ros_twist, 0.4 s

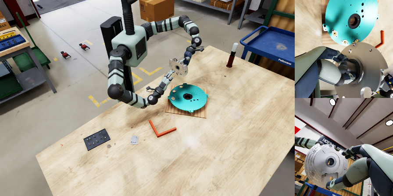R 429 -144 200, 19 97 -14, 27 8 96, 73, tips 12 -4 104, 20 82 106, 5 82 105, -8 34 55. L 460 -42 228, -32 -95 0, 0 0 100, 26, tips 13 -19 104, 20 -58 105, 5 -59 105, -9 -36 47. Base. Camera 776 -1027 983, -36 59 -72, 88 46 -7

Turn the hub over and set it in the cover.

right_twist: {linear: {x: -0.002, y: 0.031, z: -0.002}, angular: {x: 0.07, y: -0.02, z: 0.01}}
right_gripper: {position: 0.074}
right_thumb: {thumb_x: 0.000, thumb_y: 0.000, thumb_z: 0.000}
right_index: {index_x: 0.000, index_y: 0.000, index_z: 0.000}
right_middle: {middle_x: 0.000, middle_y: 0.000, middle_z: 0.000}
right_ring: {ring_x: 0.000, ring_y: 0.000, ring_z: 0.000}
left_twist: {linear: {x: -0.016, y: -0.044, z: 0.010}, angular: {x: -0.25, y: 0.06, z: 0.28}}
left_gripper: {position: 0.012}
left_thumb: {thumb_x: 0.000, thumb_y: 0.000, thumb_z: 0.000}
left_index: {index_x: 0.000, index_y: 0.000, index_z: 0.000}
left_middle: {middle_x: 0.000, middle_y: 0.000, middle_z: 0.000}
left_ring: {ring_x: 0.000, ring_y: 0.000, ring_z: 0.000}
cmd_vel: {linear: {x: 0.000, y: 0.000}, angular: {z: 0.000}}
